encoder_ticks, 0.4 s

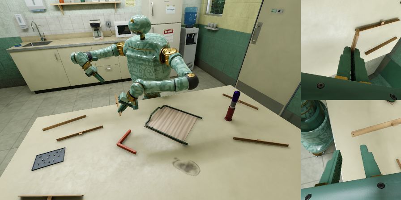R joints 89 43 -66 101 -97 108 -116, 453 -115 244, -31 53 -79, 66 72 22, 34. L joints 86 54 -82 109 97 -58 -62, 553 150 146, 35 -52 -78, 63 -49 61, 4. Torso joints 256. Base. Camera 1011 733 692, -67 -50 -55, -58 81 -3
3058,2537,1292,3192,945,3272,723,34,3024,2664,1112,3292,3149,1393,1343,4,256,0,0,2048

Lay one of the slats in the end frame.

2928,2447,1328,3076,976,3119,836,34,3038,2526,1127,3241,3189,1353,1156,4,256,0,0,2048
